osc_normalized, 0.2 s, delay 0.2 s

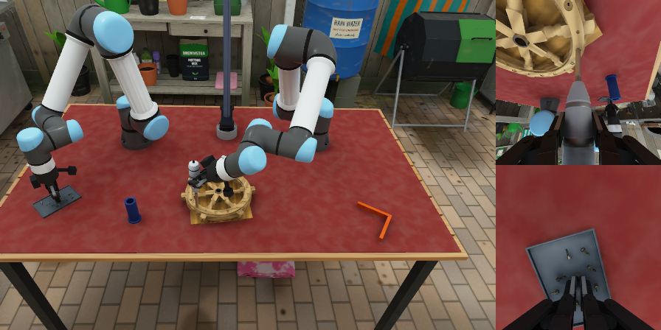R 457 -635 28, -1 -1 -100, 86 51 -2, 6. L 523 -93 192, -40 -65 -64, 85 -53 1, 37. Camera 1388 25 1001, -76 5 -65, 3 100 4

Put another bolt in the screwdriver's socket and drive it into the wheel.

[-0.003, 0.008, 0.000, 0.000, 0.000, 0.000, 0.83, 0.000, 0.000, 0.000, 0.000, 0.000, 0.000, 0.36]
